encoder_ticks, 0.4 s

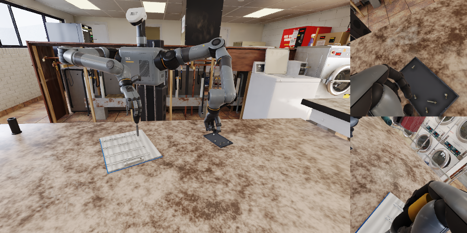R joints 86 38 -79 104 -116 53 -132, 445 137 943, 0 4 -100, 69 73 3, 27, tips 17 27 123, 26 70 124, 6 70 124, -14 42 56. L joints 44 110 -88 95 -70 61 26, 326 554 822, 29 35 -89, 75 50 44, 1, tips 18 -34 108, 25 -59 109, 6 -43 75, -13 -40 67. Torso joints 635. Base. Camera 1150 526 1245, -90 -23 -38, -26 97 2
3021,2480,1149,3236,725,2649,542,27,17,27,123,26,70,124,6,70,124,-14,42,56,2554,3299,1051,3131,1247,2739,2342,1,18,-34,108,25,-59,109,6,-43,75,-13,-40,67,635,0,0,2048

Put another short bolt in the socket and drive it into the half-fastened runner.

3007,2472,1136,3233,701,2637,552,11,21,60,110,26,54,120,5,53,117,-13,42,56,2597,3151,1006,2910,1240,2972,2046,1,18,-34,108,25,-59,109,6,-44,74,-13,-40,66,639,0,0,2048
